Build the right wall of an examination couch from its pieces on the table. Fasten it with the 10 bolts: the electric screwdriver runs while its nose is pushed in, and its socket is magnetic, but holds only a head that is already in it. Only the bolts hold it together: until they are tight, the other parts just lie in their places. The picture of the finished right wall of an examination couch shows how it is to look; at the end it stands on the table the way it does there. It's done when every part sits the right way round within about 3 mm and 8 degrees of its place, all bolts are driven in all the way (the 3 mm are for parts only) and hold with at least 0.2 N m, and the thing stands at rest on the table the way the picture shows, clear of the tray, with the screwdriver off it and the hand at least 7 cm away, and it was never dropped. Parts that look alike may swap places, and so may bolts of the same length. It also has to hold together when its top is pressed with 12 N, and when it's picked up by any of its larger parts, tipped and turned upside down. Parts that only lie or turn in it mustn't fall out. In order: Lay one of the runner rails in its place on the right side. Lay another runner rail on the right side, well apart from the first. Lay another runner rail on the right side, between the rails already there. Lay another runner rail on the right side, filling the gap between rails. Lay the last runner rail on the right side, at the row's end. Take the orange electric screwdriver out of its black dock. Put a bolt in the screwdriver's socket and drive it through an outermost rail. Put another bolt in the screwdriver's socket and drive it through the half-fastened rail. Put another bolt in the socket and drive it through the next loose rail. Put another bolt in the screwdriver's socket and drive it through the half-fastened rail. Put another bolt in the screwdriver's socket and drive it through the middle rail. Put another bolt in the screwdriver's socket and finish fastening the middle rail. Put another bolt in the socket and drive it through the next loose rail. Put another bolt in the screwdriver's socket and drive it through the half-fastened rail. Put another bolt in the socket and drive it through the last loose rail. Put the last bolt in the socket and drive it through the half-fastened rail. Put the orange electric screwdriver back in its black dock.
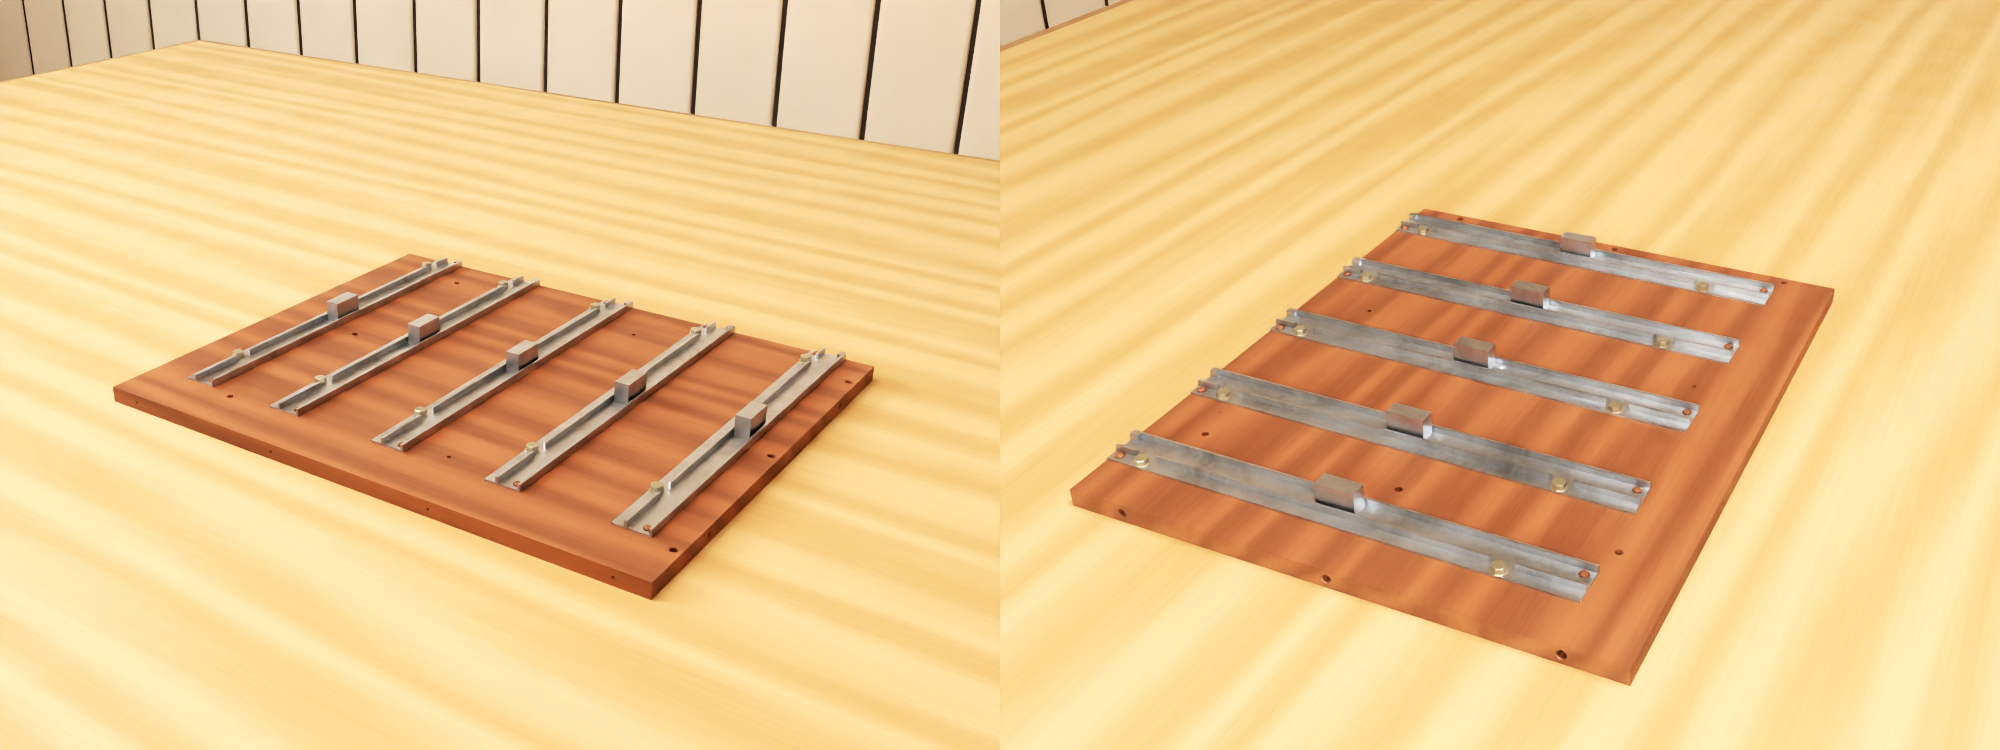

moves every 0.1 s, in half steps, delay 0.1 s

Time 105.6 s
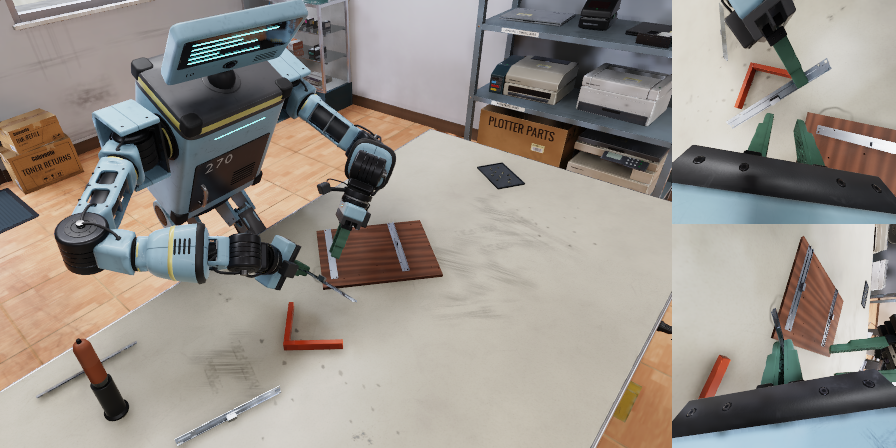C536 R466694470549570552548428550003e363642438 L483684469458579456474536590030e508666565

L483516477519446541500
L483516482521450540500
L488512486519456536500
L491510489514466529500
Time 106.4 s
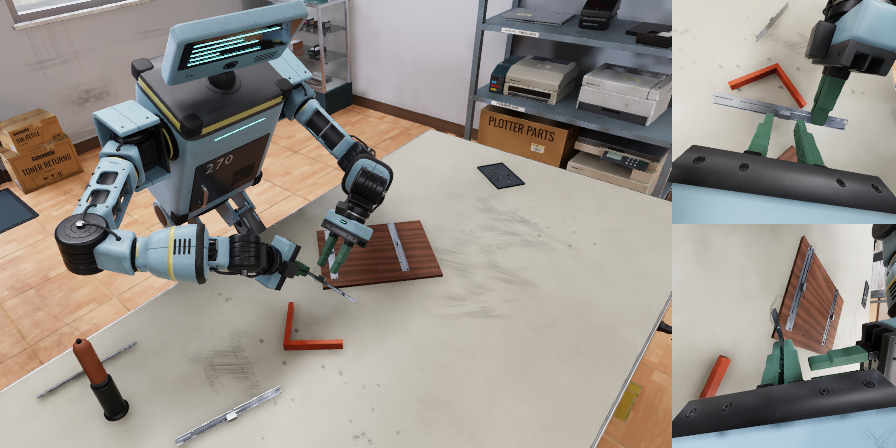C536 R466694470549570552548428550003e363642438 L479688464451571449427499568030e503673564

hold
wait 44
L497504497
L492514490
L489522485
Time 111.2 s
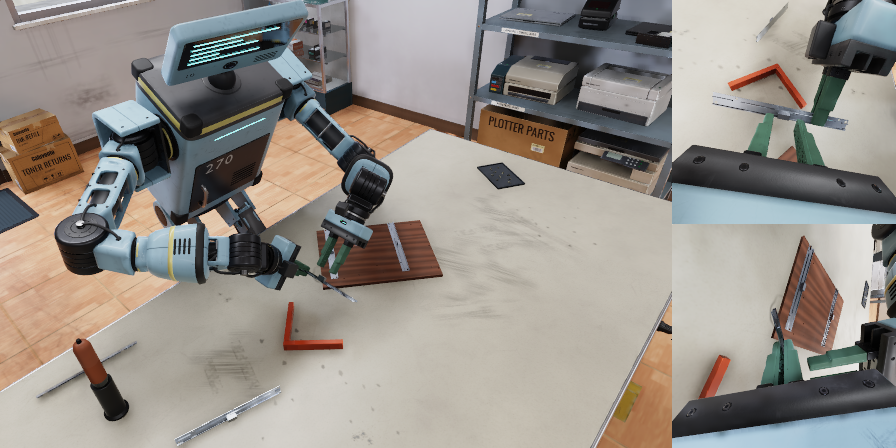C536 R466694470549570552548429550003e363642438 L479689463451571449427500569030e502674564

L486522485497498500500
L487516488
L494508495
hold
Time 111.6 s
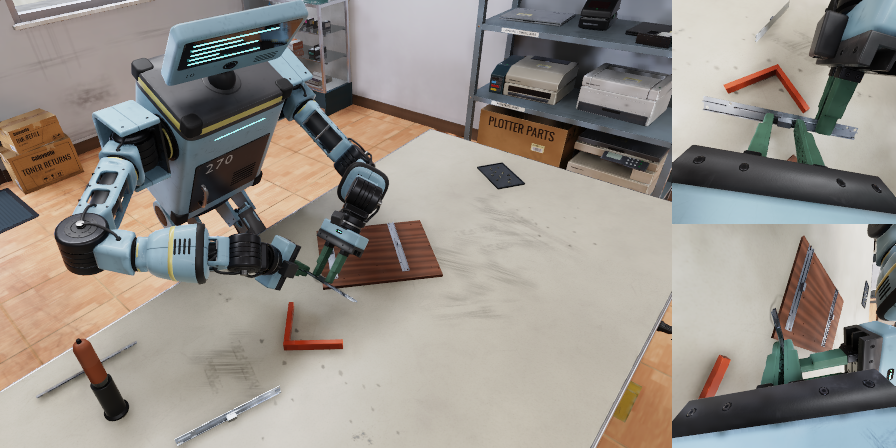C536 R466694469549570552548428550003e363642438 L476693460452570447427500568030e500675563

L501500501500500500470
L500500500
hold
hold
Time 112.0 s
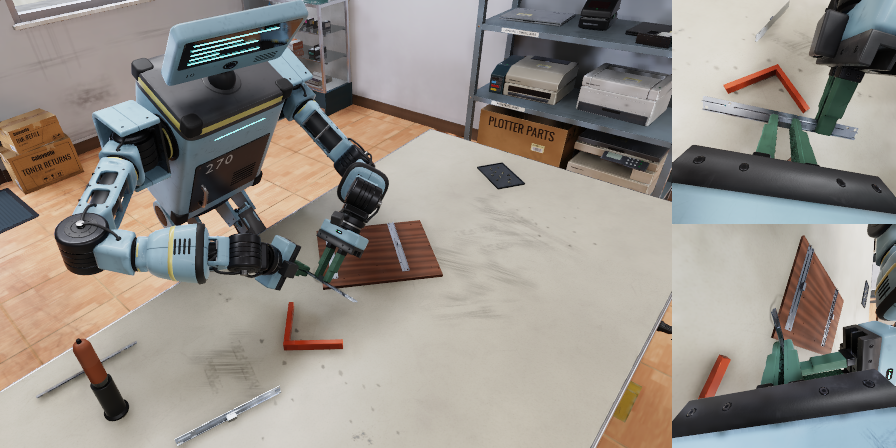C536 R466694469549570552548429550003e363642438 L476693460451570448427500568017e500675563

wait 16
R499500501500498500515
hold
hold
hold
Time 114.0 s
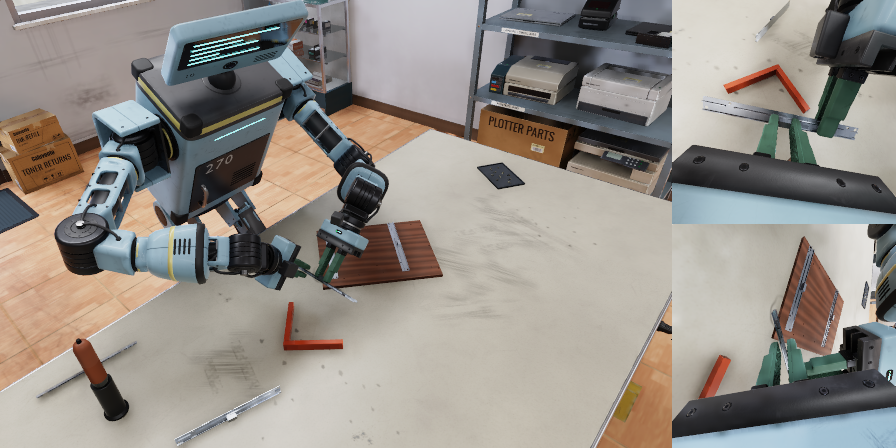C536 R466694470549570552548429551018e363642438 L476693460452570447427500568017e500675563

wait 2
R500498497
R494492492
R485482484e484484499 L500500503501502499500
R476466476 L505504518508510491500
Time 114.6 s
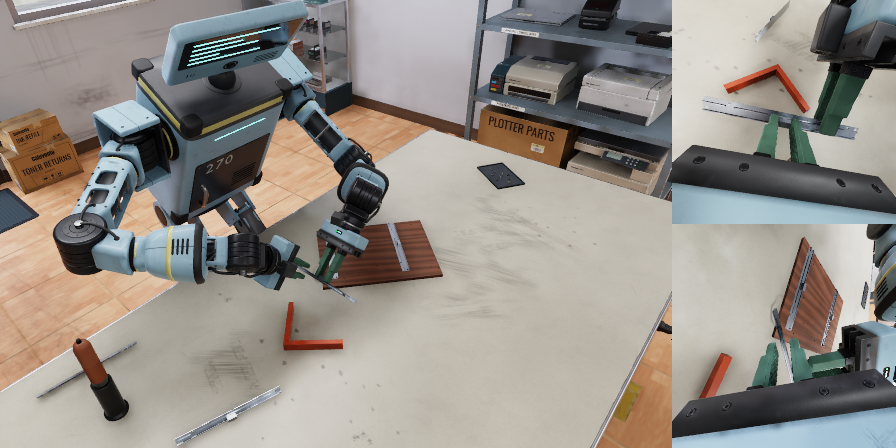C536 R464691467549570552548428551018e362640438 L476693461452571449428501569017e500675563

R471460469500502503503 L512506535515520484500
R477478466502512513500 L517510553521530476500
R487498464504524525495 L522510568524536470500
R488512454508534536500 L530512583524538465500
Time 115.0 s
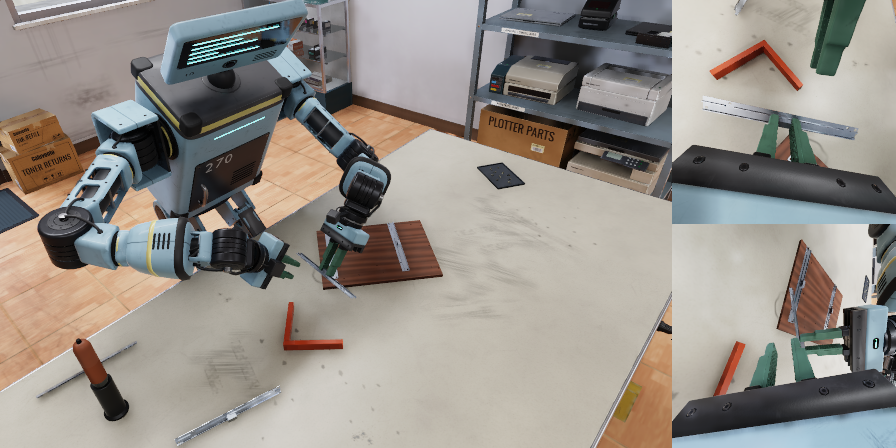C536 R459687460547574549559433545019e358636438 L480695472456584469443501582017e504669563

R484516440508544542500e515474498 L538514596522538463500
R482522422505548545500 L541516598521538462500
R480524412504550544500 L541518598516538461500e540484539
R478524408504552541500 L539518591514536461500e546474547
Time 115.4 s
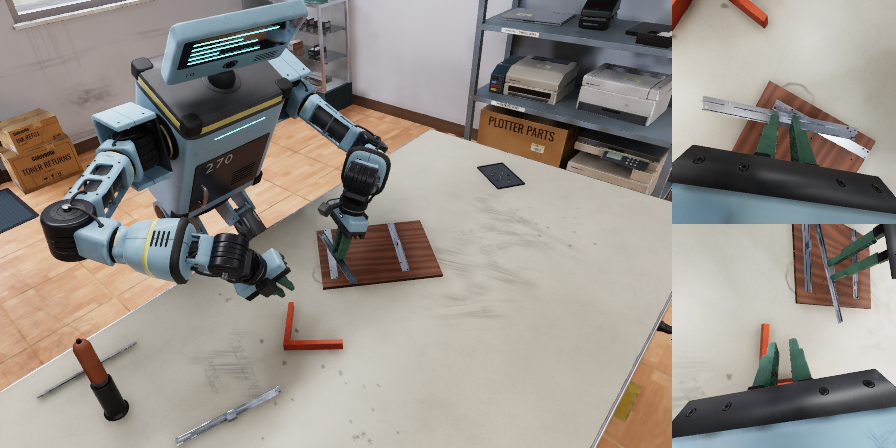C536 R455691445536585538589456515016e362632438 L488698492477597491469502595017e512665570

R478522405501554538500 L537522584511534464500e545470549
R477522406499556537500 L532524569507528471500
R477520406498556536500e534484501 L524526554505520480500
R477522406495558533500 L513528530504510490500e510506525
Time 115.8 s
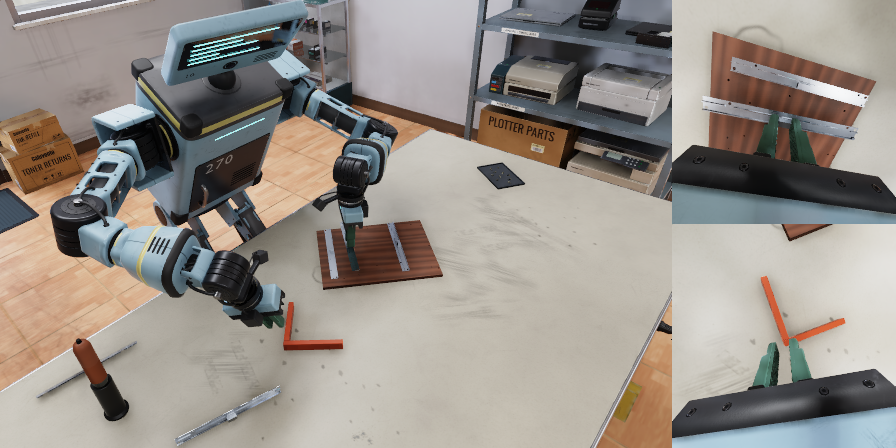C536 R450697421522594524594486470016e368629438 L495704509499600500491500600017e520663580

R477520406490558532500 L505526512
R477518409490558529500 L501512501
R474528418489560528500 L500510503
R482518427487558523500
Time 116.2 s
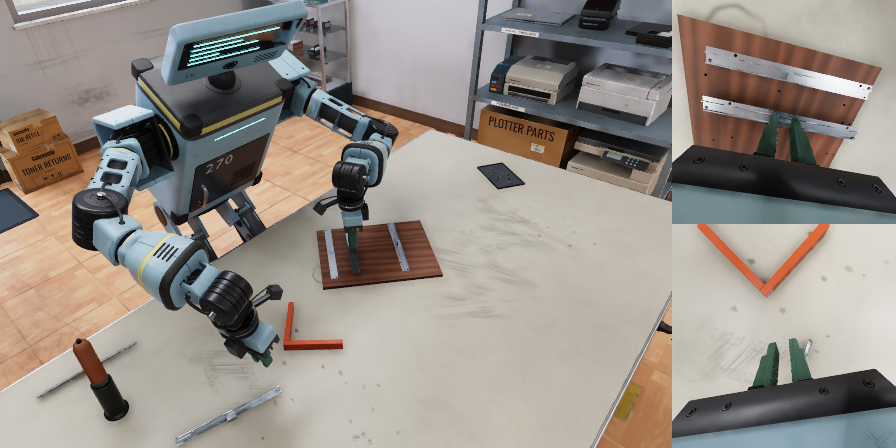C536 R445700404511599511576499435016e377628439 L496707509500600500491500600017e520663581

R484516440487552521500
R489516458489540515500
R494516473491530510500
R498510487493516505500
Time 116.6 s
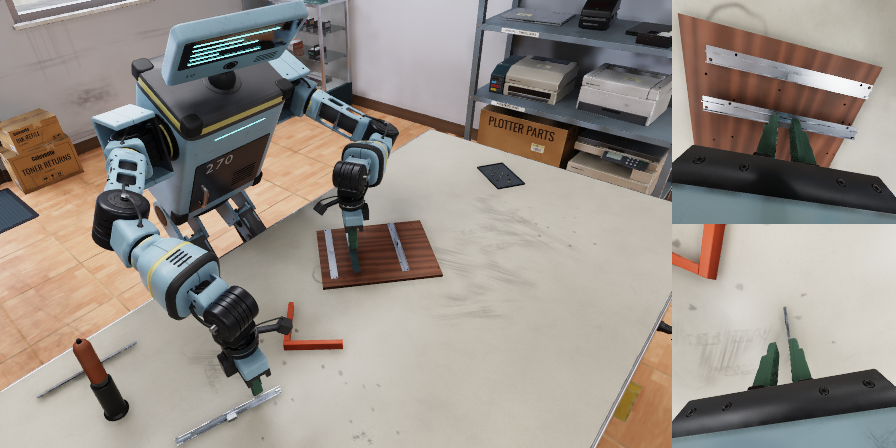C536 R443704394500600501550501414016e385631441 L496707509500600500491500600017e520663581

hold
R499500499
hold
hold
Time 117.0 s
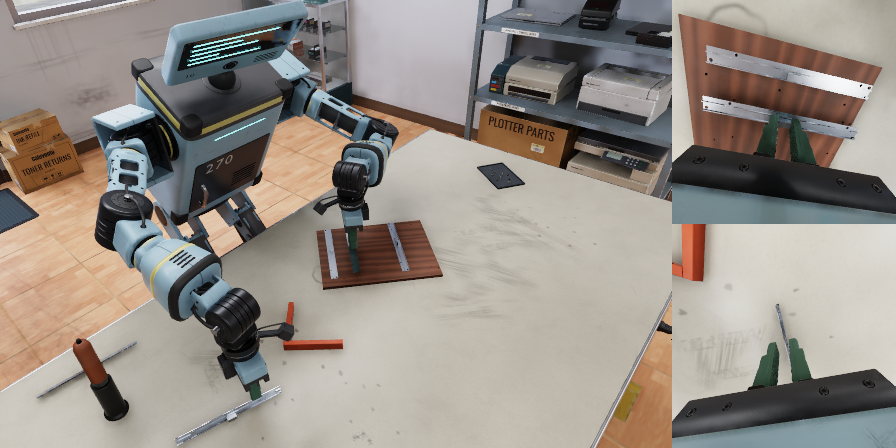C536 R443704394501600500550500413016e385631441 L496707509500600500491500600017e520663581

R501500501
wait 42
L500502500
L500508500
L500514500499498501500
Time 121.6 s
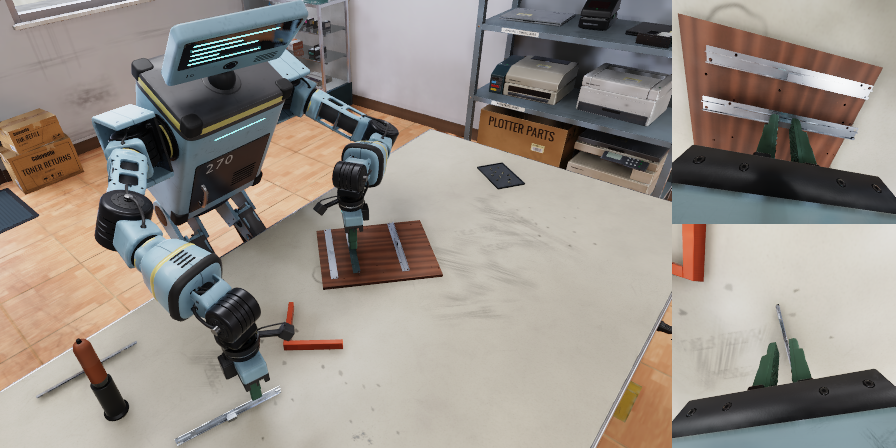C536 R443704394501600500550500413016e385631441 L496708509500600500491500600017e520664581

L499514501
L500510500
L500508500
L500506500
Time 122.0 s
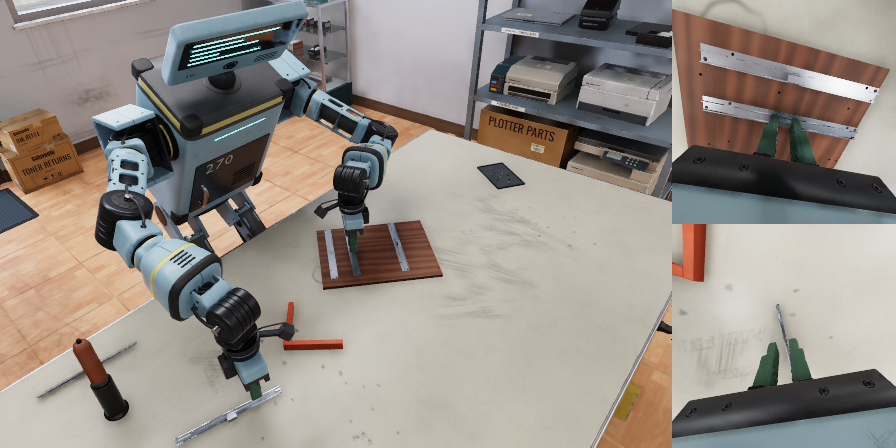C536 R443704394501600500550500413016e385631441 L496710509499600499490501600017e519665582

L500506500
L500506500
hold
hold
hold
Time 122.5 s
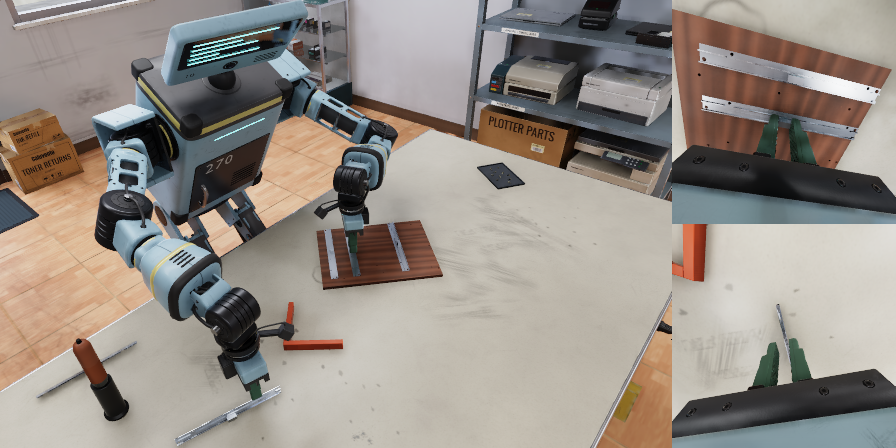C536 R443704394501600500550500413016e385631441 L496710510499600499490501599017e519665582

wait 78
L500506500
hold
hold
hold
hold
hold
L500502500
L500500500500500500515
L500500500500500500513
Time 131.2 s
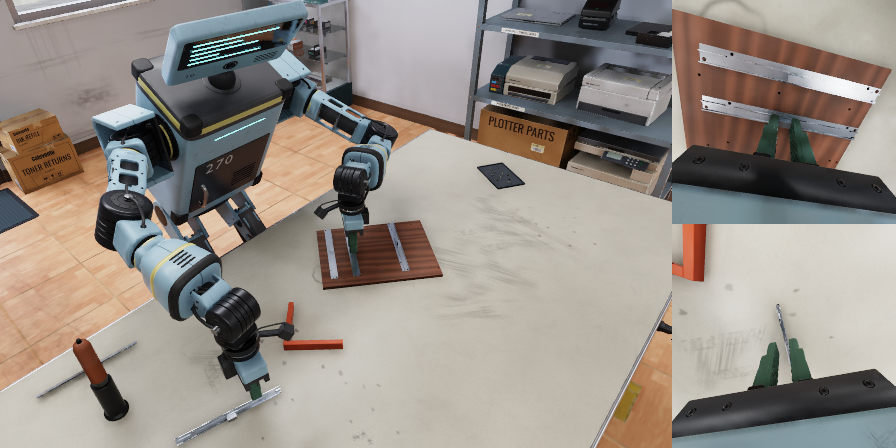C536 R443704394501600500550500413016e385631441 L496710510499600499490501599023e519665582

hold
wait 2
L500498500
L500492500
L500480500
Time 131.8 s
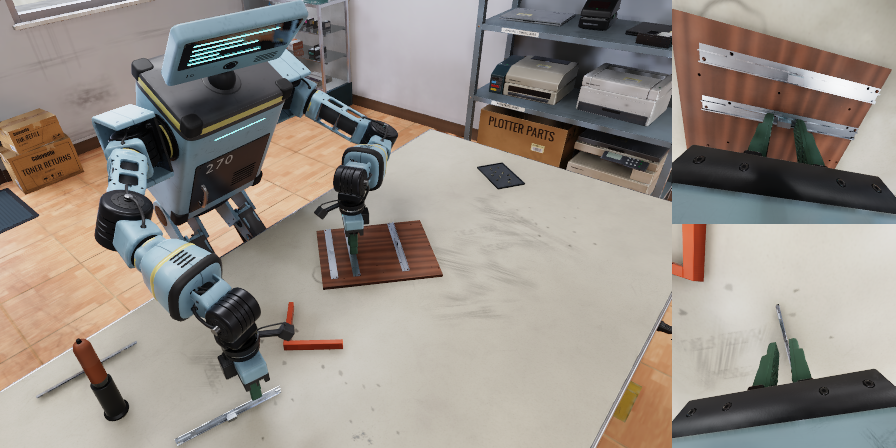C536 R443704394501600500550500413016e385631441 L496710510499600499490501599030e519665582

L500472500
L501468499
L501462499501500499500e508472494
L500454500e515452492
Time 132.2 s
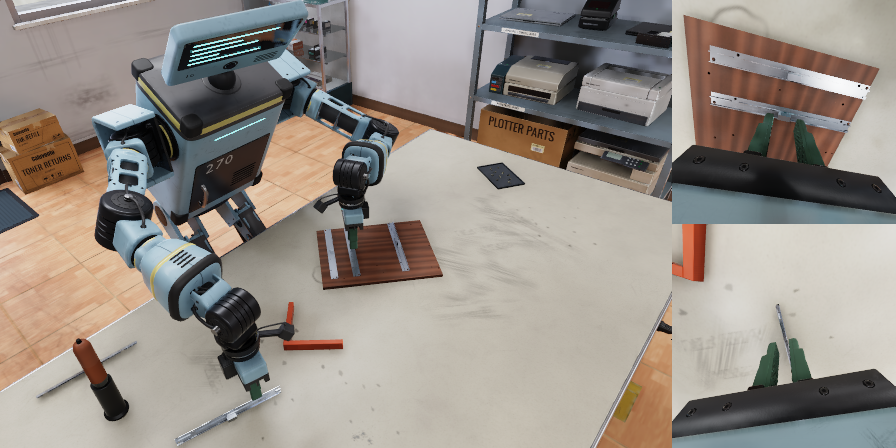C536 R443704394501600500550500413016e385631441 L496704509499600499490501599030e521661581

L500450500e515450495
L500460500e511456497
L500474500e510464498
L500490500500500500500
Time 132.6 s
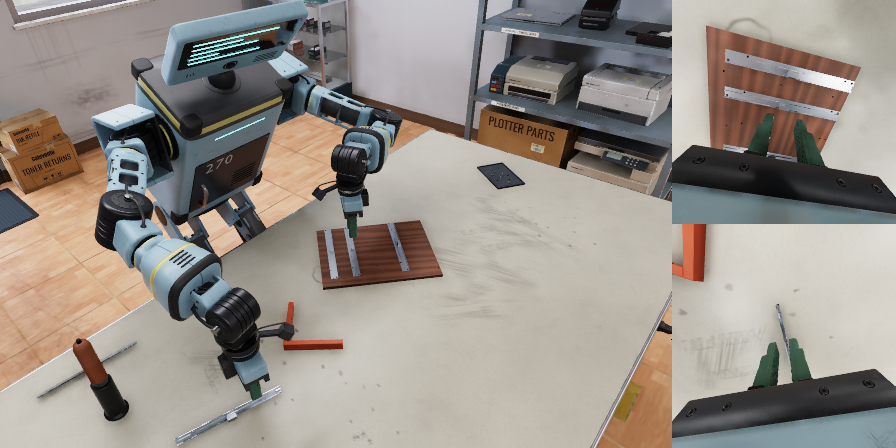C536 R443704394501600500550500414016e385631441 L496694509500600499490501599030e523651580

hold
hold
hold
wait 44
R501506499
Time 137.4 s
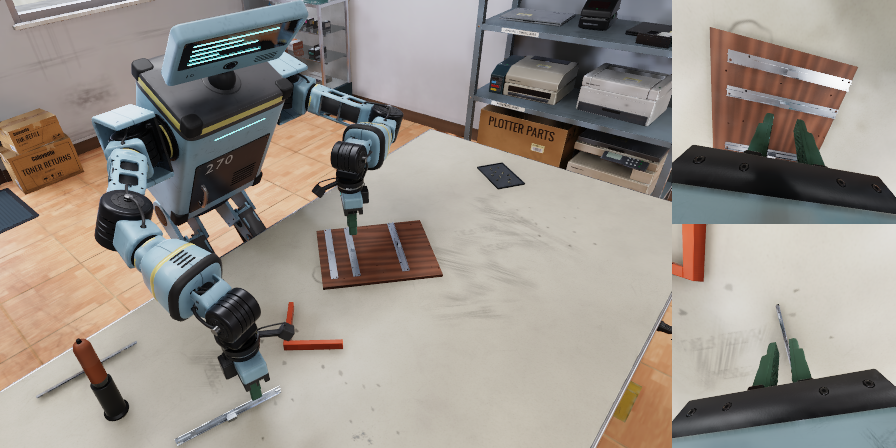C536 R443704394501600500550500413016e385631441 L496694509500600499490501599030e524651580

R505516497
R505526497
R503532497499502501500
R500532497
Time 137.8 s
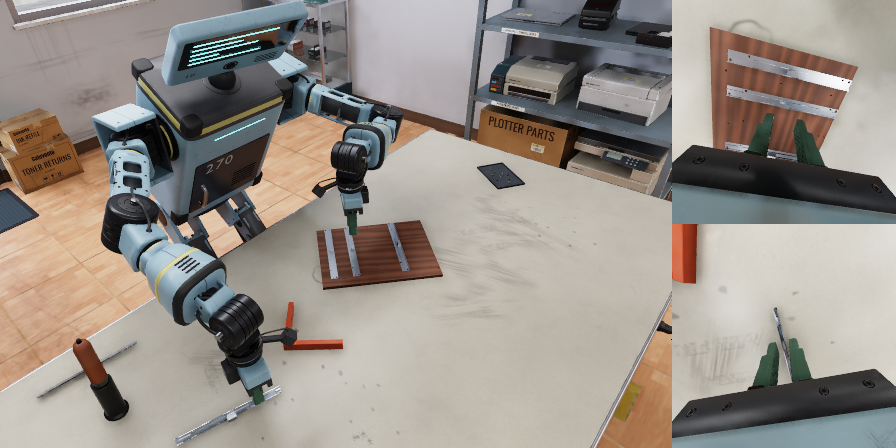C536 R444710393500600500550500413016e388634441 L496694509500600499490501599030e524651580

R501526499
R501514499
hold
hold
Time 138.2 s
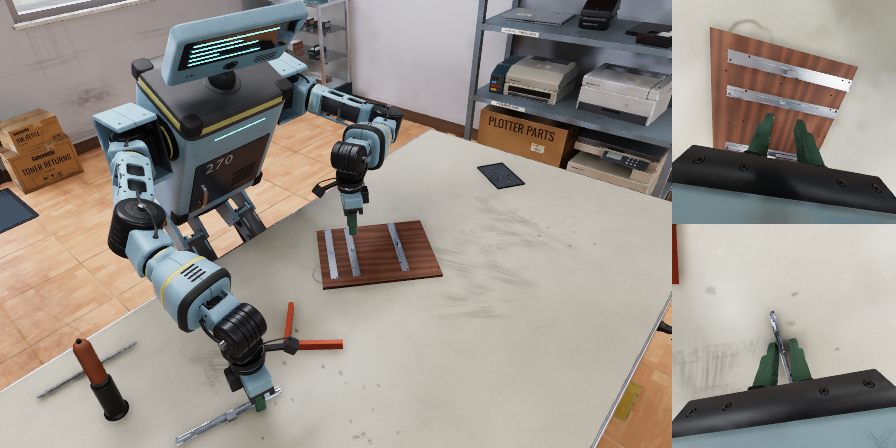C536 R444713393500600500549500413016e389637442 L496694509500600499490501599030e524651580

R500500500500500500484
hold
hold
hold
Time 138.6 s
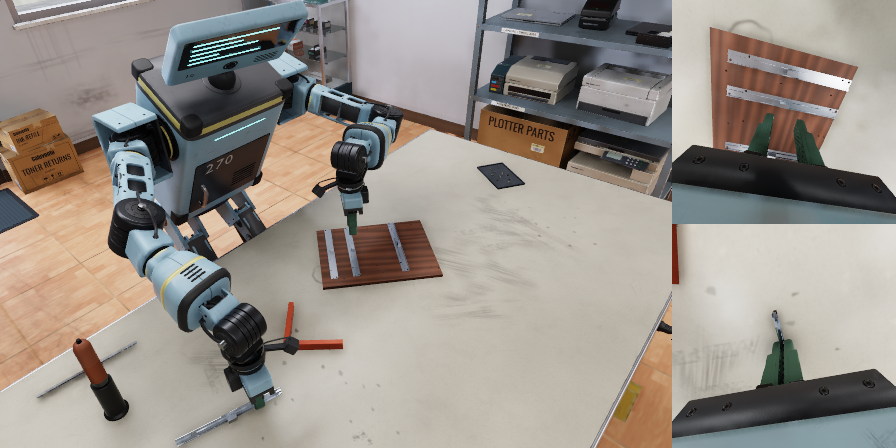C536 R444713393500600500549500413003e389637442 L496694509500600499490501599030e524651580

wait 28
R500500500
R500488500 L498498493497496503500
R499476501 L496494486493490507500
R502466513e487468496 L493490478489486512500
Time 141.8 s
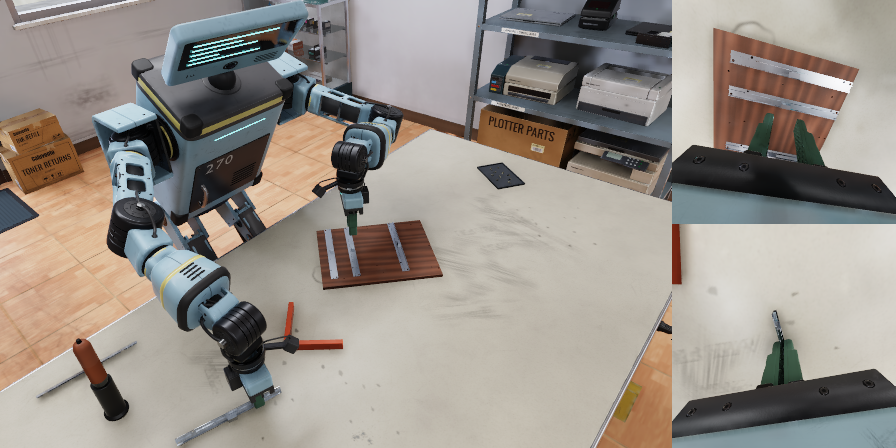C536 R444710393500600500550500413003e388635442 L495693508497600497486502599030e523651580

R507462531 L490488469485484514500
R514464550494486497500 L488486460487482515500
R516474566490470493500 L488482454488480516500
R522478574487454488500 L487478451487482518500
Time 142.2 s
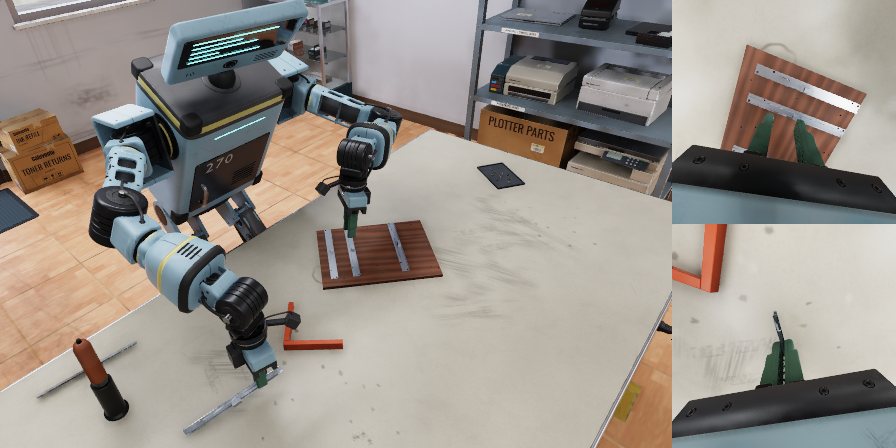C536 R447702405504600494562493422004e380626440 L493689498486598485470510595030e522653578

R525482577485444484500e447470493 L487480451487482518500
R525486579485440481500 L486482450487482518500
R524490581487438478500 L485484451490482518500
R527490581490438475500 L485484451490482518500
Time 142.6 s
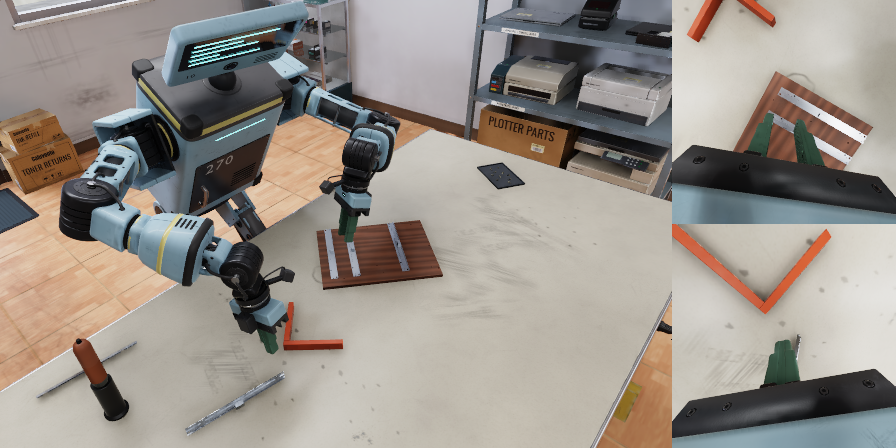C536 R452700420521597489586477454000e369622439 L490686489477594475458513590030e520655574

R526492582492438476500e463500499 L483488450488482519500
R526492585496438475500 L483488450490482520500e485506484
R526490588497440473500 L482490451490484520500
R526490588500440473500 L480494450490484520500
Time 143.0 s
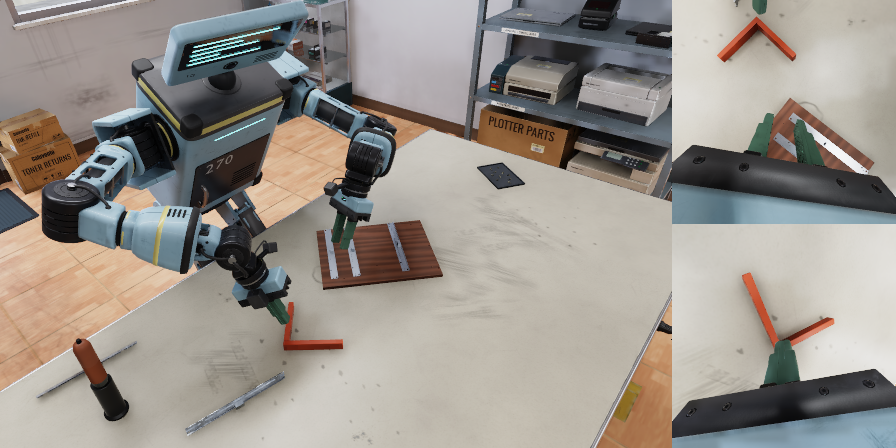C536 R457697439542591499591458498000e362623438 L486683478467587464444513582030e516656570

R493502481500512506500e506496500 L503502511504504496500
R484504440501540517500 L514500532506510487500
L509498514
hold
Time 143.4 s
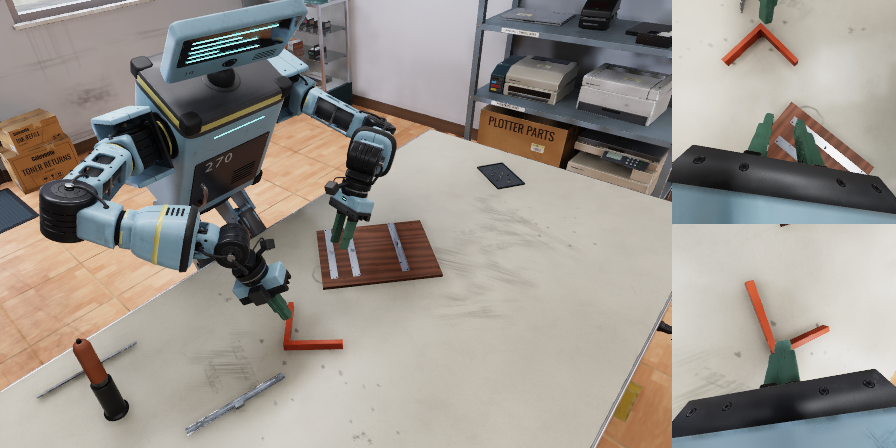C536 R457698437540592497591460493000e363622438 L487683479468588466446512583030e516656570

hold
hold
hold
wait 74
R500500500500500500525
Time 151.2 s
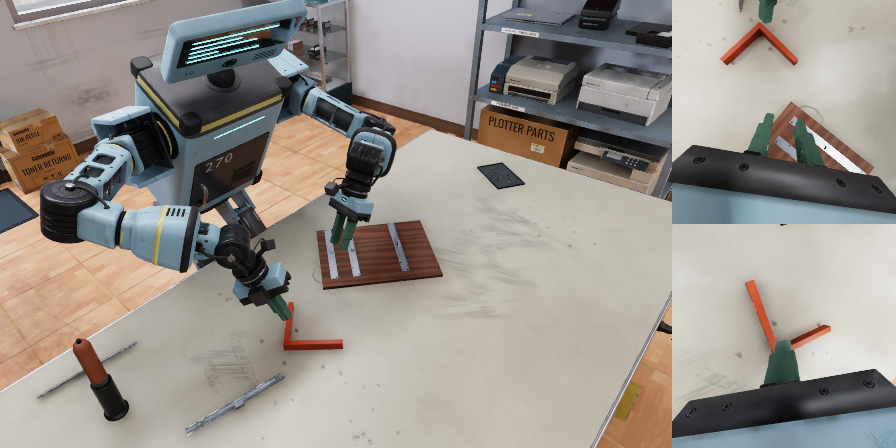C536 R457698436540592497591460492000e363622438 L487683479468588466446512583030e516655570

R497502492504506504500
R490504481512516511500
R485506465517528518500
R480508450520536523500
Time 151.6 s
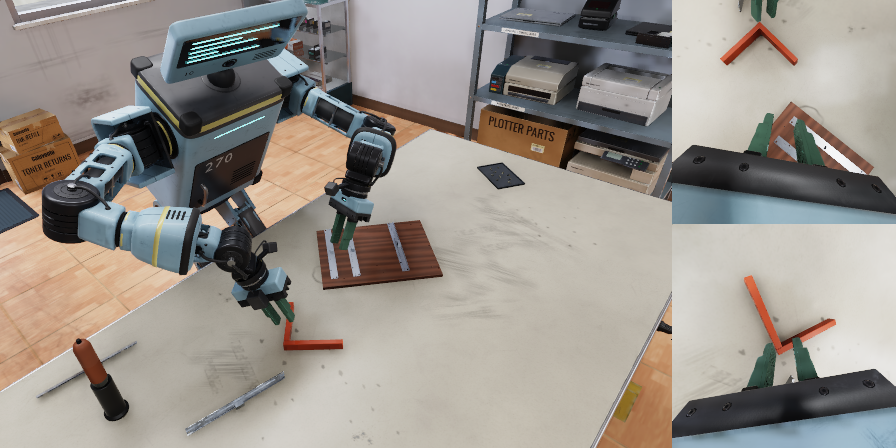C536 R455698432533595500592468479025e364622438 L487683479468588466446512583030e516655570

R474510436520542529500
R471512425519544530500
R470512422517544529500e550506504
R470510422514544529500
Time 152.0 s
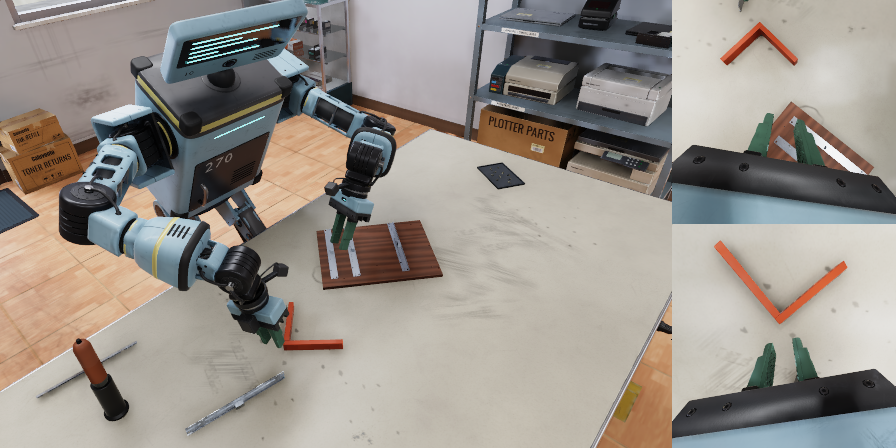C536 R449701417513599507584493446025e373624439 L487683479468588466446512583030e516656570

R472510429510542531500
R474512442509538529500
R479512457504532525500
R486512471501526520500
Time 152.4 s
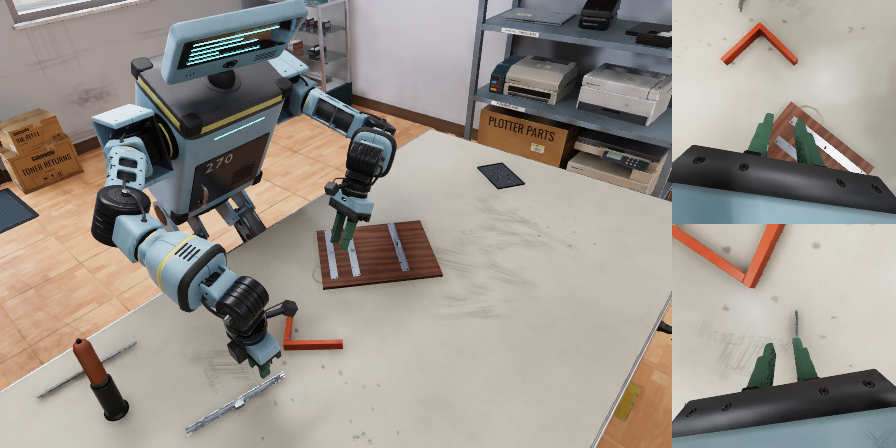C536 R444703404494599513565514425025e387629442 L487683479468588466446512583030e516656570

R493510483501516511500
hold
hold
R500500500499500501500
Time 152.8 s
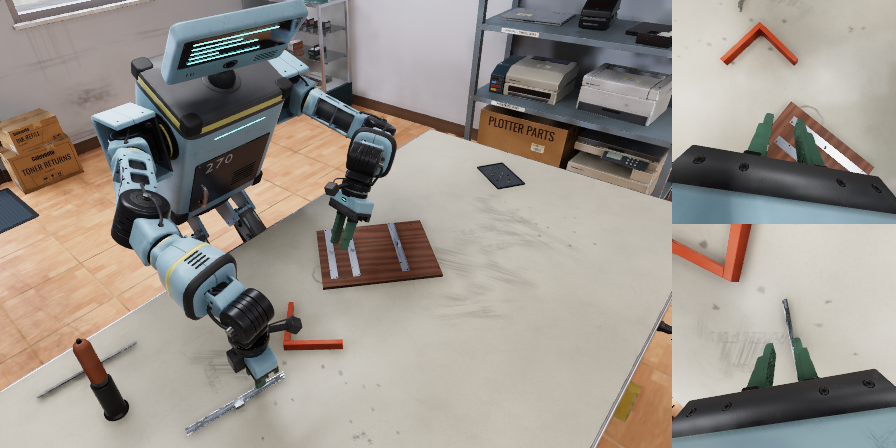C536 R443704402490599514558517421025e392632443 L487683479468588466446512583030e516656570

hold
hold
hold
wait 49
R501504499496500496491
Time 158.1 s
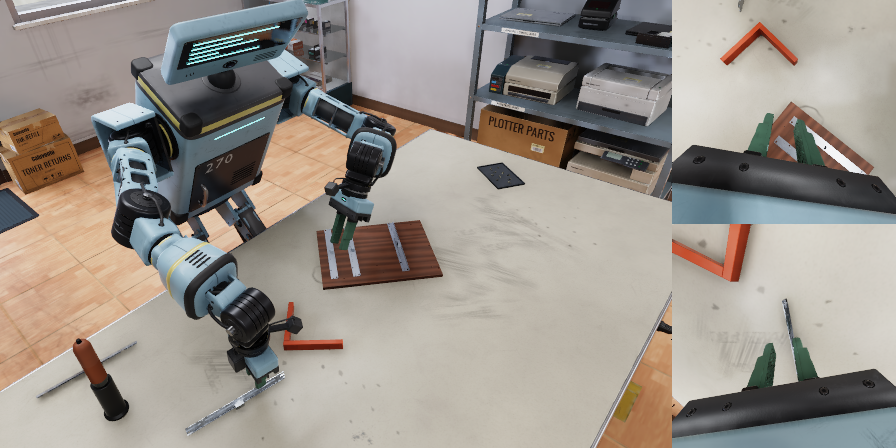C536 R443704402490599514558517420025e392632443 L487683479468588466446512583030e516656570

R505512497487502491500
R508520497482502487500
R510528498482500487500e470490492
R507532498487500491500
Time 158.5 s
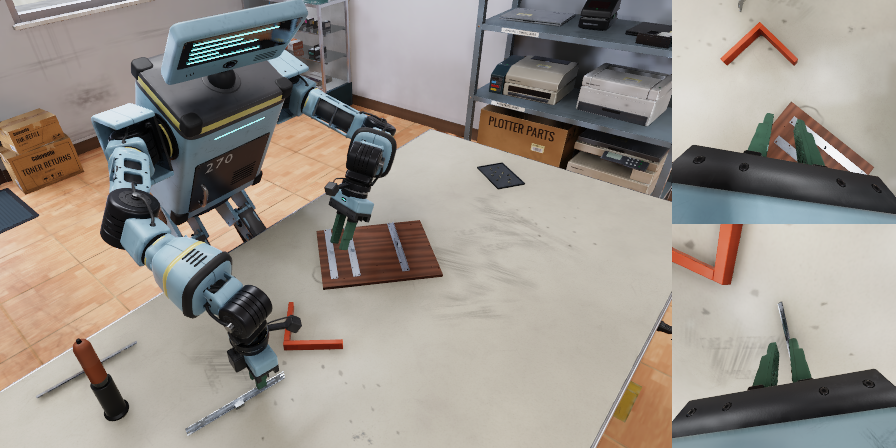C536 R444708402497600504558505419016e385630441 L487683479468588466446512583030e516656570

R503526500
R499520501
hold
hold
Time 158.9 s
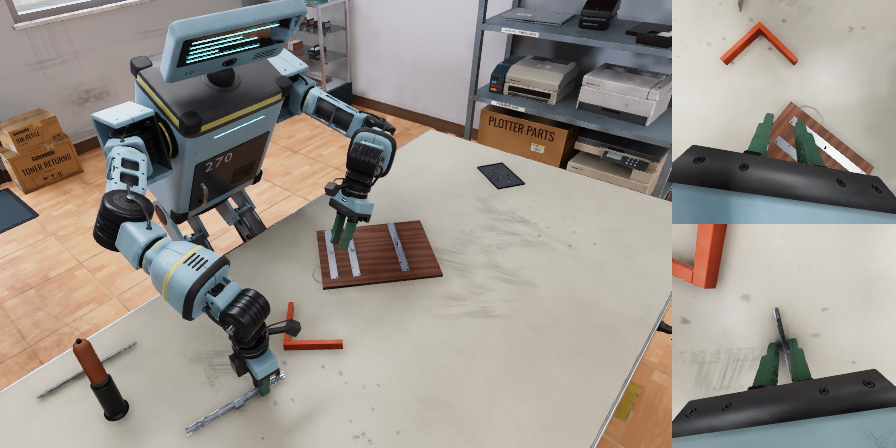C536 R445713401500600500558500419016e385631441 L487683479468588466446512583030e516655570

R500498500500500500484
R500500500
hold
hold
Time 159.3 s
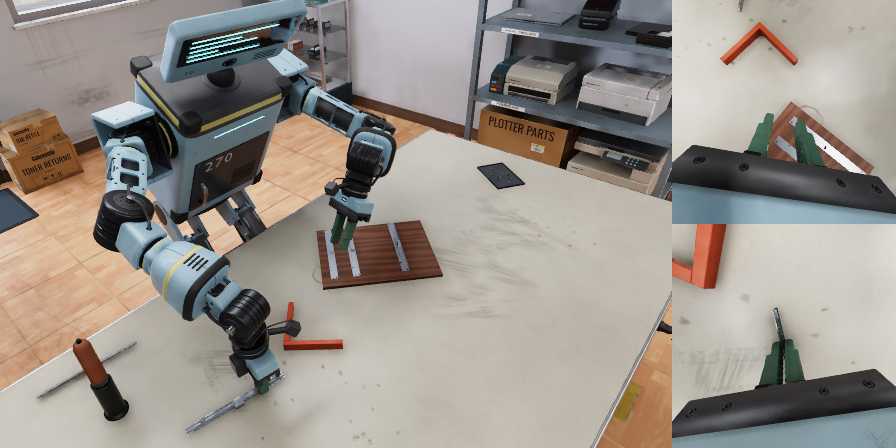C536 R445712402500600500558500419003e385631441 L487683479468588466446512583030e516655570

hold
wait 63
R500500500
R500492500 L500498497499498501500
R501478501 L500496494497496503500
